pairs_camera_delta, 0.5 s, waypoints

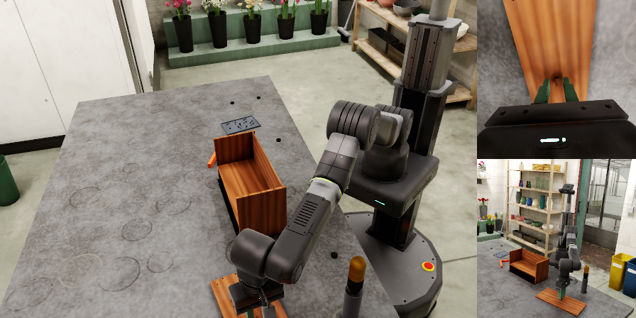R 46 364 906, 7 81 58, -93 26 -25, 26. Base. Camera 867, -8 -81 -59

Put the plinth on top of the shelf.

position x=+1 y=+12 z=+7
